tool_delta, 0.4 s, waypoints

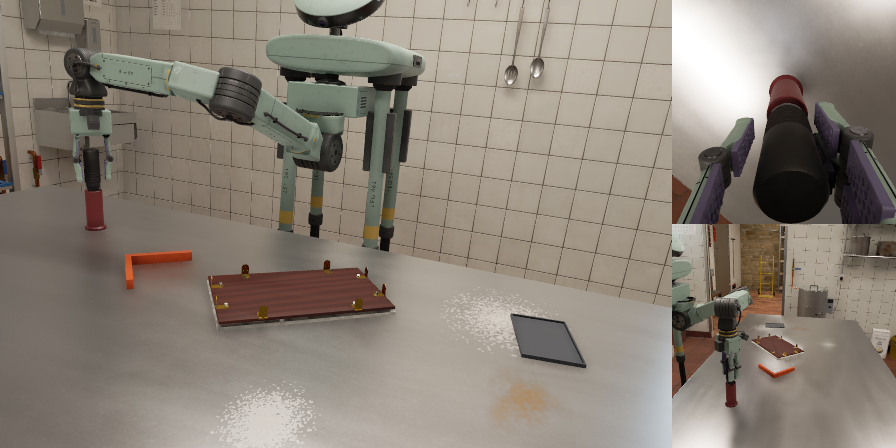R -556 266 1162, 0 100 0, -87 0 -50, 47. Base. Camera 403, 2 29 96, 100 -8 0

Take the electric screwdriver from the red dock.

R502501512500500500498
